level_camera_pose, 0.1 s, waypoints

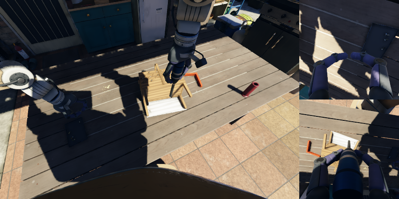R 97 341 333, -1 100 0, -87 0 -50, 22, tips 0 -21 145, 0 18 146. L -346 567 315, 21 97 11, -69 23 -69, 6, tips 0 12 130, 0 -11 131. Base. Head 0 55. Camera 683, 0 82 57, 100 0 0
R524585333499600500413500450022t500500500i500500500 L414642329521597511431523431006t500500500i500500500 B500500500 E500500

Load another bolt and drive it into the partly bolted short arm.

R524585333499600500414500450008t500522490i500471486 L399651329503600502417503444006t500501500i500499500 B500500499 E498497
